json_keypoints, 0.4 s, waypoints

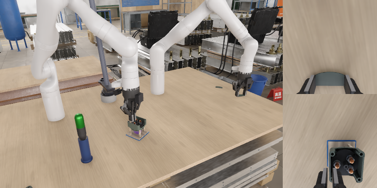R 439 -24 117, 1 -1 -100, -46 89 -2, 8. L 383 755 23, 0 0 -100, 23 97 0, 46. Camera 1184 -330 605, -82 39 -43, 45 89 -3
{"right": {"points": [436.9, -22.4, 237.3, 444.9, -36.2, 117.6, 432.2, -11.7, 117.1]}, "left": {"points": [382.5, 755.0, 142.7, 390.4, 787.5, 22.8, 375.2, 723.3, 22.6]}}

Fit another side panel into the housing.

{"right": {"points": [431.6, -26.8, 275.6, 438.2, -16.8, 155.1, 427.0, 13.9, 161.6]}, "left": {"points": [381.3, 753.2, 156.0, 388.1, 780.6, 36.0, 374.7, 726.0, 36.0]}}
